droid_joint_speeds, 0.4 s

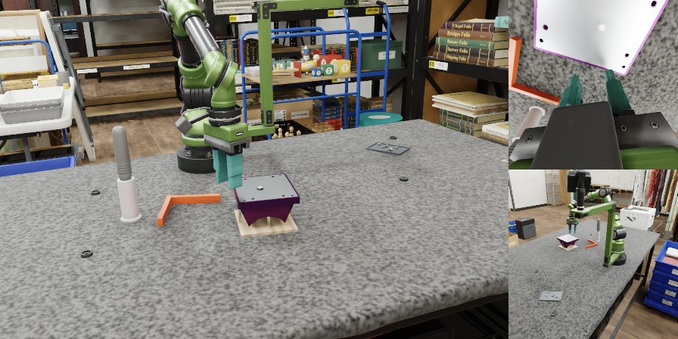R joints 27 32 28 92 -36 71 -123, 450 -51 117, 0 1 -100, 95 32 0, 36. Camera 1345 -289 467, -89 29 -34, 33 94 -4

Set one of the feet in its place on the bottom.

[0.35, 0.19, -0.12, -0.16, 0.01, -0.06, -0.42, 0.61]
